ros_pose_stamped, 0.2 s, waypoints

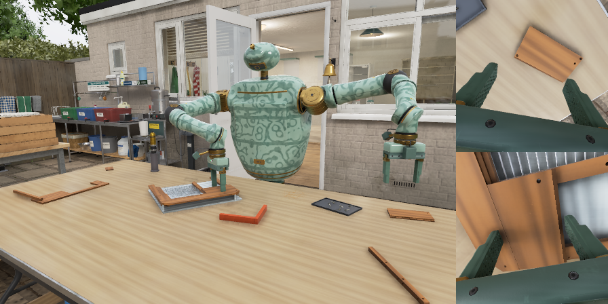R 465 -27 804, 3 5 -100, -55 -84 -6, 81. L 332 610 886, 0 0 -100, -50 86 0, 86. Base. Camera 1480 674 1182, -83 -53 -19, -54 84 -2
right_pose: {position: {x: 0.4654, y: -0.0266, z: 0.8040}, orientation: {x: -0.958, y: 0.286, z: -0.009, w: 0.026}}
right_gripper: {position: 0.0811}
left_pose: {position: {x: 0.3323, y: 0.6103, z: 0.8861}, orientation: {x: 0.262, y: -0.965, z: 0.002, w: 0.000}}
left_gripper: {position: 0.0860}
base: {forward: 0.0000, left: 0.0000, turn_left: 0.000}

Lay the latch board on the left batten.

right_pose: {position: {x: 0.4655, y: -0.0267, z: 0.8037}, orientation: {x: -0.958, y: 0.287, z: -0.008, w: 0.023}}
right_gripper: {position: 0.0812}
left_pose: {position: {x: 0.3325, y: 0.6103, z: 0.8862}, orientation: {x: 0.261, y: -0.965, z: 0.003, w: 0.002}}
base: {forward: 0.0003, left: -0.0006, turn_left: 0.000}
